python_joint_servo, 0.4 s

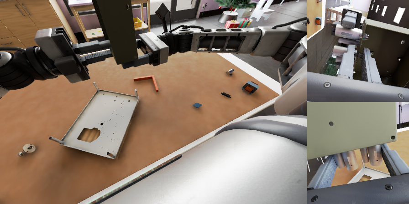R joints 82 64 -92 112 1 42 -100, 401 -71 1071, -1 100 0, 100 1 0, 74. L joints 78 46 -82 113 -14 23 6, 405 -42 1095, 1 -100 0, 0 0 100, 13. Torso joints 376. Base. Head -25 54. Camera 106 -31 1239, 53 -25 -81, -42 -91 0
right.servo_j([1.438, 1.111, -1.603, 1.952, 0.012, 0.735, -1.742])
right.gripper.move(0.074)
left.servo_j([1.360, 0.799, -1.433, 1.966, -0.239, 0.406, 0.110])
left.gripper.move(0.013)
torso.move(0.376)
base.move(0.000, 0.000, 0.000)
head.move(-0.437, 0.944)

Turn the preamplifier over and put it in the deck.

right.servo_j([1.437, 1.111, -1.602, 1.953, 0.014, 0.735, -1.742])
right.gripper.move(0.061)
left.servo_j([1.363, 0.796, -1.435, 1.971, -0.242, 0.397, 0.112])
left.gripper.move(0.001)
head.move(-0.435, 0.944)
